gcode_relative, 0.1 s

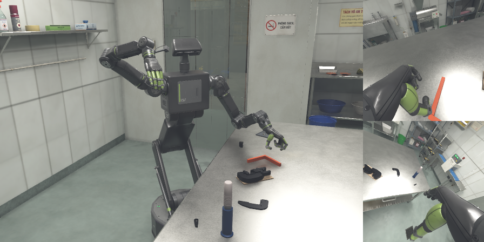R 383 -301 474, 0 -1 -100, 100 0 0, 96, tips 15 -12 123, 21 106 124, 4 106 125, -13 107 122, -28 104 102. L 512 350 57, 32 -28 -91, -66 -75 -1, 28, tips 16 -18 106, 16 -77 107, 7 -44 74, -10 -41 66, -21 -39 59. Base. Camera 1793 -756 749, -88 36 -30, 39 92 -2

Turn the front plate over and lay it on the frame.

T1 G91 G1 X0.6 Y-0.8 Z-0.4
T2 G91 G1 X0.4 Y-0.5 Z0.0 A0.0 B0.0 C0.0 S27.5
M100 (base) 9.0 -9.2 0.0
